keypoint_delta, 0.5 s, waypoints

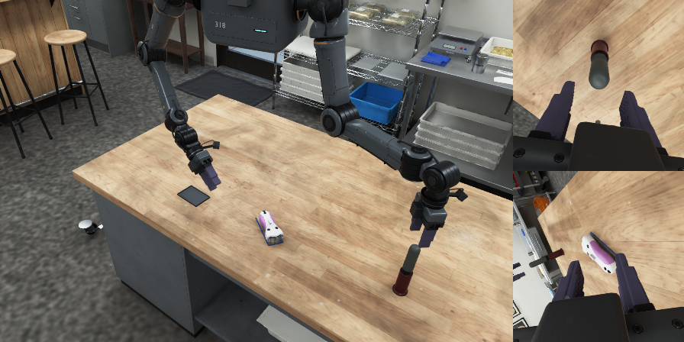R -137 933 1183, 53 58 -62, -37 82 44, 40. L 481 826 830, 0 100 0, -6 0 100, 56. Base. Camera 1077, 1 59 81, 100 -2 0

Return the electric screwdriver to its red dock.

done
